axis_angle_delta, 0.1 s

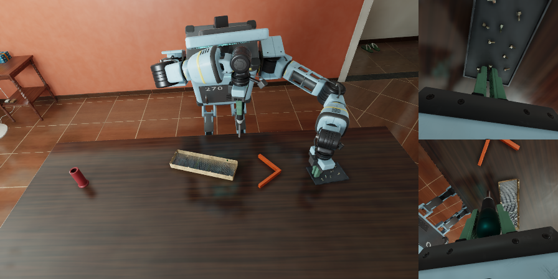R 461 57 297, 0 0 -100, 96 -27 0, 34. L 589 379 15, 0 0 -100, 98 18 0, 8. Base. Camera 1240 -22 887, -72 -5 -69, 0 100 -8

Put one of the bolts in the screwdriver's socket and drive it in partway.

right position: 0.0 0.0 0.1; gripper: 2.0
left position: -0.1 0.1 0.0; gripper: 0.9
